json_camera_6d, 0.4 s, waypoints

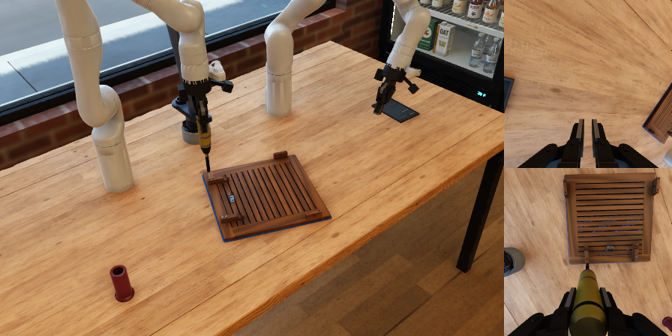R -139 -129 1454, 6 80 59, 23 57 -79, 33. L 435 -207 1761, -31 89 33, -50 14 -85, 11. Camera 1770, -4 -79 -61
{"right": {"position": [-0.139, -0.129, 1.454], "rotation": [0.971, -0.186, 0.152, 0.232, 0.568, -0.790], "gripper": 0.033}, "left": {"position": [0.435, -0.207, 1.761], "rotation": [0.805, 0.432, -0.406, -0.505, 0.138, -0.852], "gripper": 0.011}}

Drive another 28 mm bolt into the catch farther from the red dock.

{"right": {"position": [-0.140, -0.129, 1.454], "rotation": [0.971, -0.186, 0.151, 0.232, 0.568, -0.790], "gripper": 0.023}, "left": {"position": [0.465, -0.227, 1.784], "rotation": [0.934, 0.315, -0.168, -0.275, 0.334, -0.902], "gripper": 0.011}}
